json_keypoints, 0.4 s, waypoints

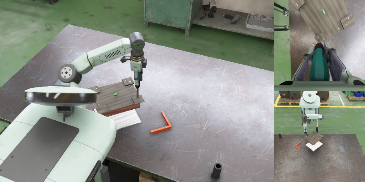R 675 -67 345, 0 0 -100, 98 19 0, 27. Base. Camera -470 -560 1448, 67 29 -69, 39 -92 -1
{"arm": {"points": [675.6, -66.5, 465.4, 652.2, -71.5, 345.5, 698.1, -62.6, 345.3]}, "base": [0.0, 0.0, 0.000]}

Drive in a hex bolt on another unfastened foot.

{"arm": {"points": [683.5, -64.8, 453.7, 673.3, -67.2, 333.7, 693.2, -63.3, 333.6]}}
